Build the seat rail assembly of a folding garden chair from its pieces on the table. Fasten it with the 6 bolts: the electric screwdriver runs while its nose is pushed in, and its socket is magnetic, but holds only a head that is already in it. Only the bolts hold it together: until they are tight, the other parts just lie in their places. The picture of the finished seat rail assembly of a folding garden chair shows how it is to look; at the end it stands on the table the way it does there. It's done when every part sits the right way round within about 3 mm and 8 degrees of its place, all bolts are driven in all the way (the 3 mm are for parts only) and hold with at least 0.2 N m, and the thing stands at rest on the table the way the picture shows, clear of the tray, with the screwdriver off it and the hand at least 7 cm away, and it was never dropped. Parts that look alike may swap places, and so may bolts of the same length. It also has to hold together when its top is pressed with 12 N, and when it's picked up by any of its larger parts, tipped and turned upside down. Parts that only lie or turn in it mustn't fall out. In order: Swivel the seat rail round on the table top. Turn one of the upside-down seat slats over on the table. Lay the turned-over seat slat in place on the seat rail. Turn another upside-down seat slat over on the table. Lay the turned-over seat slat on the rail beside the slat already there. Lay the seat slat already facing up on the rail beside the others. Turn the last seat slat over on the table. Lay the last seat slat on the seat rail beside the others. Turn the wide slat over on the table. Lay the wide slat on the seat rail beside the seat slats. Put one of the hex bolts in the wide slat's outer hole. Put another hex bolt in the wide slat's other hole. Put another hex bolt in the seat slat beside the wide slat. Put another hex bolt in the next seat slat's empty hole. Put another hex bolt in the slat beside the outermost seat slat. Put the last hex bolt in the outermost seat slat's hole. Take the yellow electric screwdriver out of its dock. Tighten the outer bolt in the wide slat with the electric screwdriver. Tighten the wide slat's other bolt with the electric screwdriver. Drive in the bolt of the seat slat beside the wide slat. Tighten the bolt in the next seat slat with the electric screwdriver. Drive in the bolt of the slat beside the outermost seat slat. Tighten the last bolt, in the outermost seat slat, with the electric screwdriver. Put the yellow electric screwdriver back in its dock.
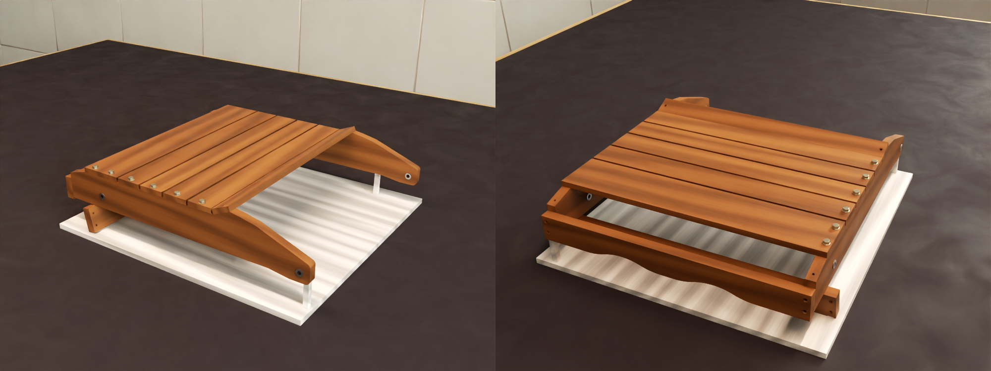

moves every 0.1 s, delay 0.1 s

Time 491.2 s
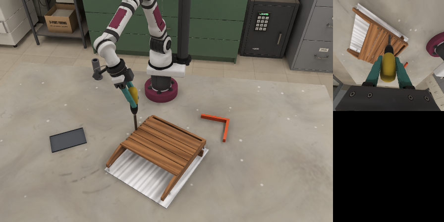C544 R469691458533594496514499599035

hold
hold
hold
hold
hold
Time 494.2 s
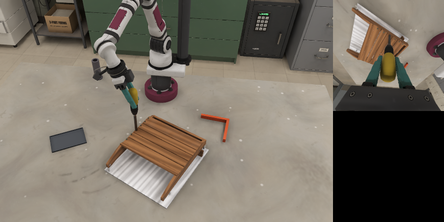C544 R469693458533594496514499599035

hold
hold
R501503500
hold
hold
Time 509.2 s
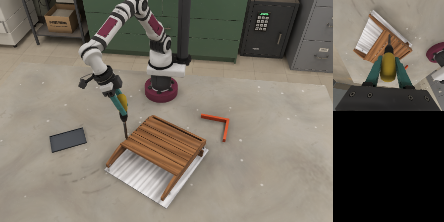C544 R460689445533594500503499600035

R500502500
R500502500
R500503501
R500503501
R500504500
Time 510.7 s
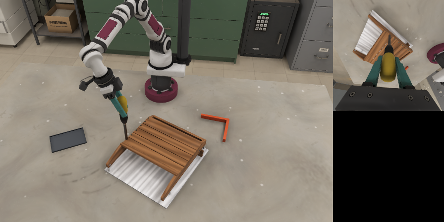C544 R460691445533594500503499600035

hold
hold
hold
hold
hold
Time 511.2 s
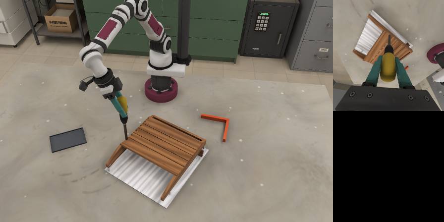C544 R460691445533594500503499600035

hold
hold
hold
hold
hold
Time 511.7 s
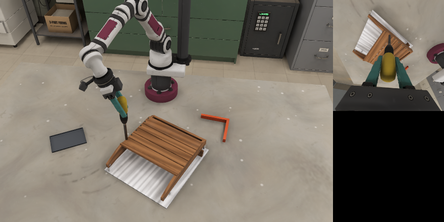C544 R460691445533594500503499600035

hold
hold
hold
hold
R500503501
hold
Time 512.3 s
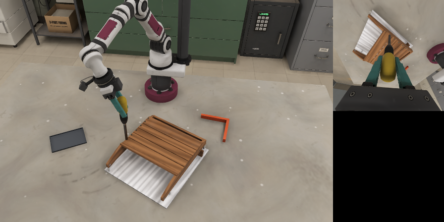C544 R460691445533594500503499600035

R500502500
hold
hold
hold
hold
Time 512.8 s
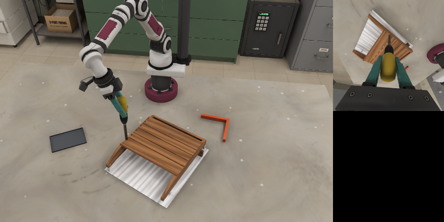C544 R460692445533594500503499600035

hold
hold
hold
hold
R500503500
hold
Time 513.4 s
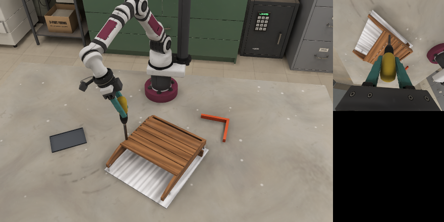C544 R460692445533594500503499600035

hold
R501502501
hold
R500502500
R500502500
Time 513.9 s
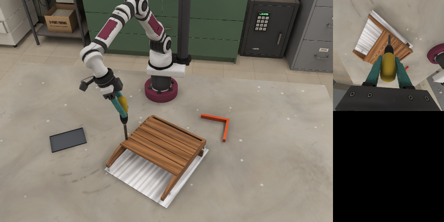C544 R460692445533594500503499600035

hold
hold
hold
hold
hold
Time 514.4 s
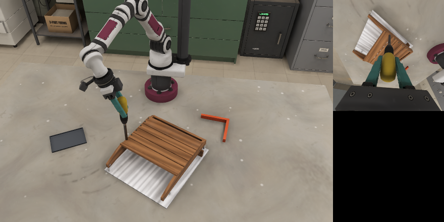C544 R460692445533594500503499600035

hold
R500503500
R500504500
hold
hold
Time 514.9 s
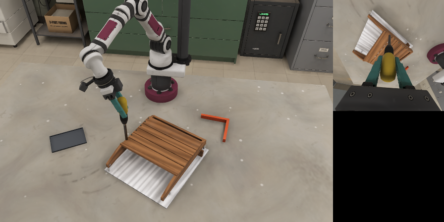C544 R460692445533594500503499600035

hold
R500504500
hold
hold
R500504500
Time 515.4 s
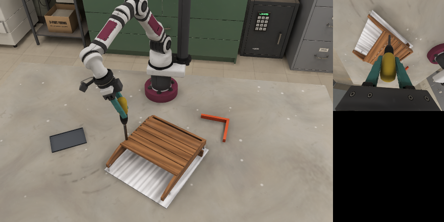C544 R460692445533594500503499600035

hold
hold
hold
hold
hold
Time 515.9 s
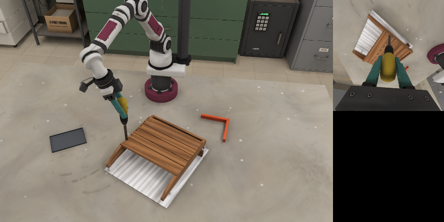C544 R460693445533594500503499600035

hold
hold
hold
R500504501
hold
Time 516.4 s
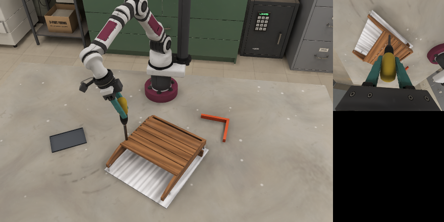C544 R460693445533594500503499600035

hold
R501504500
hold
hold
R500504500
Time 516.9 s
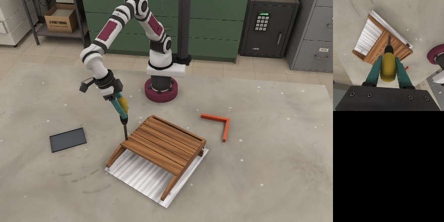C544 R460693445533594500503499600035

hold
hold
hold
hold
hold
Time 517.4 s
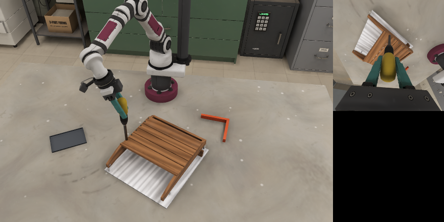C544 R460693445533594500503499600035

hold
hold
hold
hold
hold
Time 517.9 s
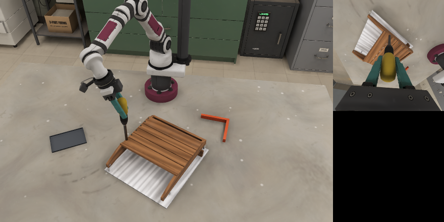C544 R460693445533594500503499600035

hold
hold
hold
hold
hold
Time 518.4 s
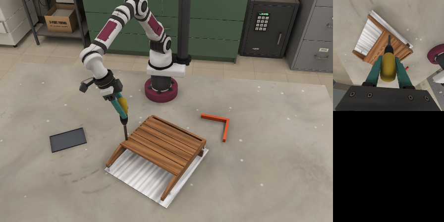C544 R460693445533594500503499600035

hold
hold
hold
hold
hold
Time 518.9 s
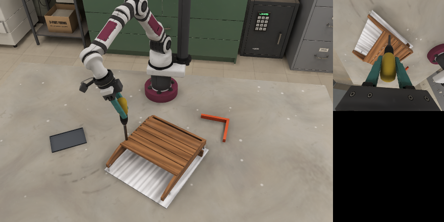C544 R460693445533594500503499600035

hold
hold
hold
hold
hold
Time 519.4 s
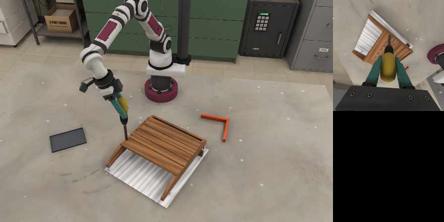C544 R460693445533594500503499600035

hold
hold
hold
hold
hold
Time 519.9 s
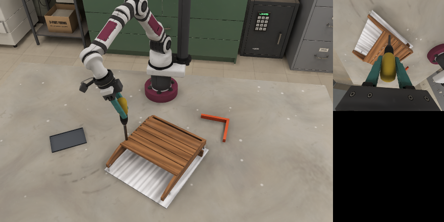C544 R460693445533594500503499600035

hold
hold
hold
hold
hold
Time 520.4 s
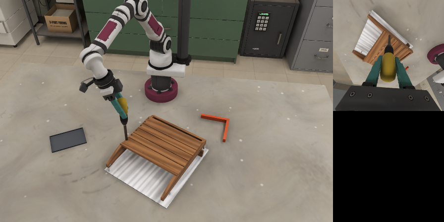C544 R460693445533594500503499600035

hold
hold
hold
hold
hold
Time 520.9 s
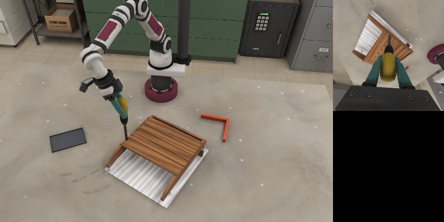C544 R460693445533594500503499600035

hold
hold
hold
hold
hold
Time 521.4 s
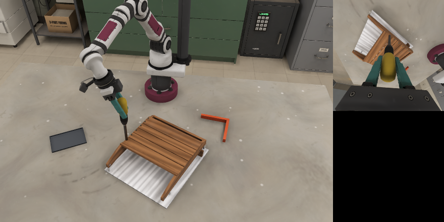C544 R460693445533594500503499600035

hold
hold
hold
hold
hold
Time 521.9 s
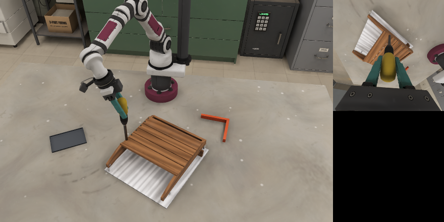C544 R460693445533594500503499600035

hold
hold
R500502501500498499500
R501500501500496499500
R501497501500496500500
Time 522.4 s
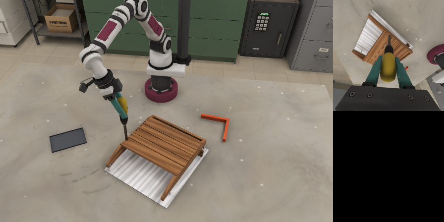C544 R460692446533594500501499600035

R501495500500497500500
R499494502
R498491506
R496492511
R494494516
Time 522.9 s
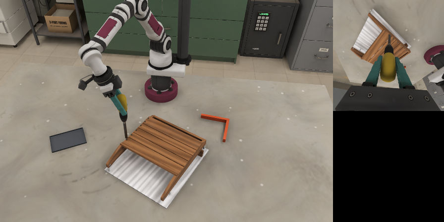C544 R460690447533594501498500600035

R494497514
hold
hold
R500499500
hold
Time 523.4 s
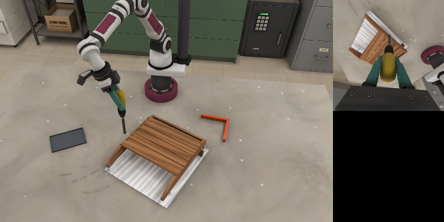C544 R458689452533594501498499600035

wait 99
R497494501501502500500
R492485503501505501500
R482482509502513502500
R468489517504524504500
R459495523505531505500
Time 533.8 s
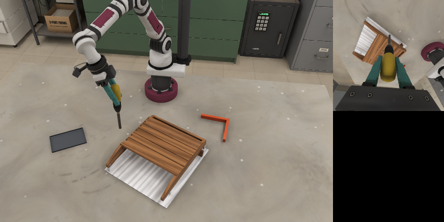C544 R452683454531595499512497599035

R457497527505533505500
R458497529505534505500
R460497530505534505500
R462497531505534504500
R464497534505534504500
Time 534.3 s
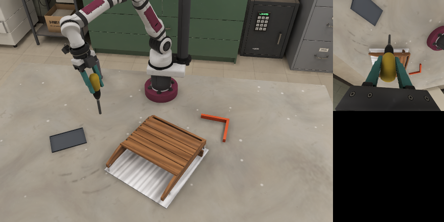C544 R429682469520598491568493573035

R466497537504534504500
R468496539504534504500
R470496541504534504500
R472497542504534504500
R474497543503534504500
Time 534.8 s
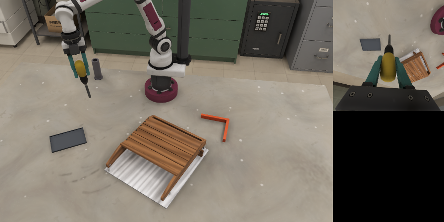C544 R412680490507599488598496519035

R476496544502535504500
R480496545502535503500
R482497546502534503500
R484497546501534504500
R486496547501535504500
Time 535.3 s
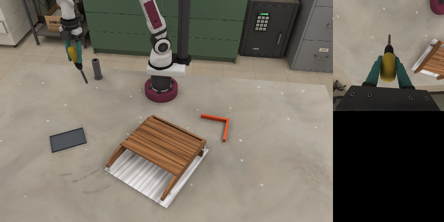C544 R401679515494599489591501458035

R490496548501535504500
R492496548501534504500
R494495548500534504500
R497495549500535504500
R500495549500535505500
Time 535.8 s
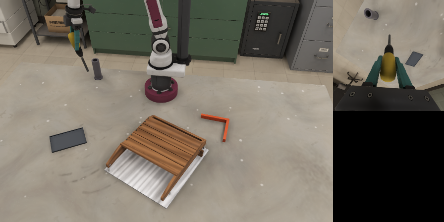C544 R397677540482598496548505412035

R503495549499534505500
R505494548498534506500
R507494547499534506500
R509494546499534506500
R512495546499533506500
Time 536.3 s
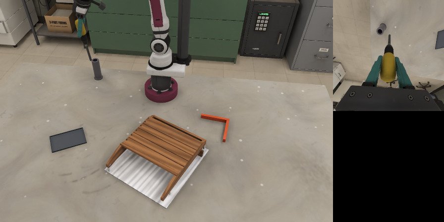C544 R400674566472596507487503401035

R512501538499528505500
R509511524499519503500
R505521512500510502500
R502526504
R500530500
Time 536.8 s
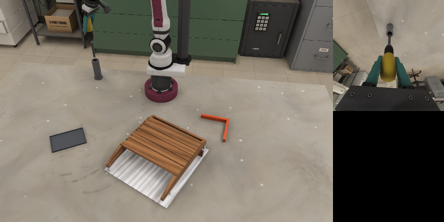C544 R405680579469594515452499412035

R500534499
R501536499
R501537499
R501535499
R501530499
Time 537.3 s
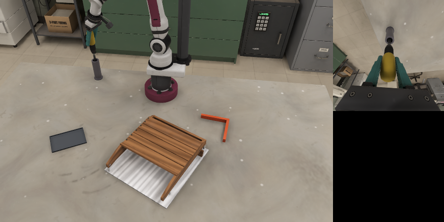C544 R405699579469594516452499412035

R501521499
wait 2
R500499500
hold
R500500500
hold
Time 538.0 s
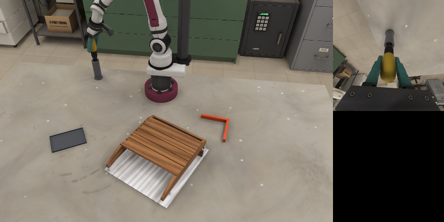C544 R405706579469594515452499412035

hold
R500500500
R500502500
R500503500
R500503500
R500503500
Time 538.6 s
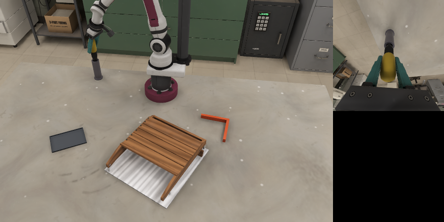C544 R405708579469594515452499412035

R499503500
R499503500
R500503500
R501503500
R500503500
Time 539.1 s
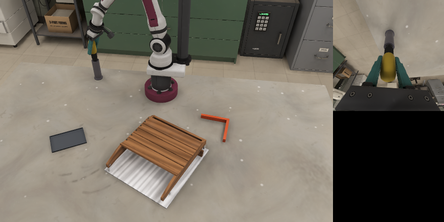C544 R405710579469594515452499412035

R500503500
R500503500
R500499500
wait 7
R500500500500500500525
hold
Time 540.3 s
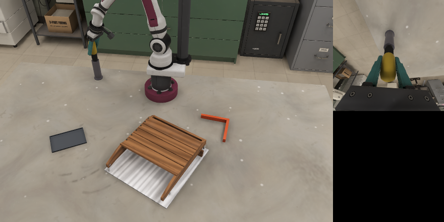C544 R405710579469594515452499412035

hold
hold
hold
hold
R500498500
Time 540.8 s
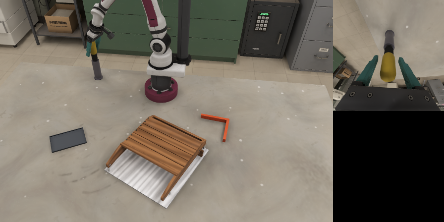C544 R405710579469594515452499412060

R500490500
R500479500
R500468501
R499460501
R499456500
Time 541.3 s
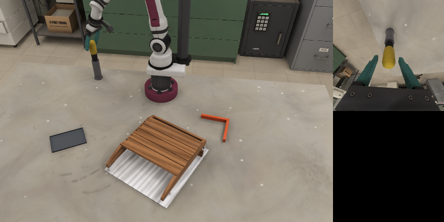C544 R405700579469594515452499412060

R500458500
R500466500
R500476500
R499488500
R499496500
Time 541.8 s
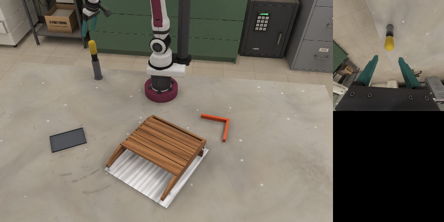C544 R405682579469594515452499412060

hold
hold
hold
hold
hold
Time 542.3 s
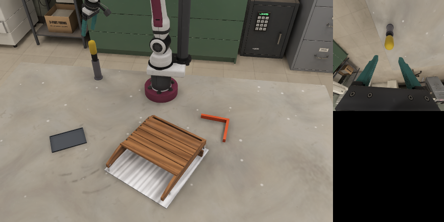C544 R404682579469594515452499412060

hold
hold
hold
hold
hold
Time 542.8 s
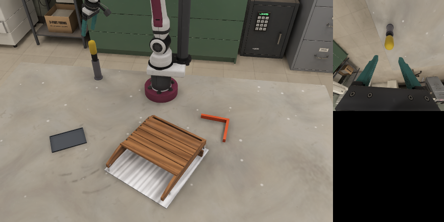C544 R404682579469594515452499412060

done
